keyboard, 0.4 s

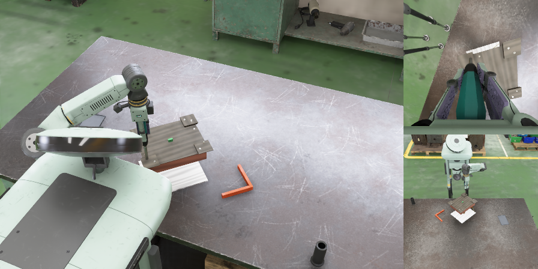R -222 1124 1191, 1 100 0, -7 0 100, 27. Base. Camera 1448, -1 69 73, 100 1 0

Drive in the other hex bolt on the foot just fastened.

> r9 x26
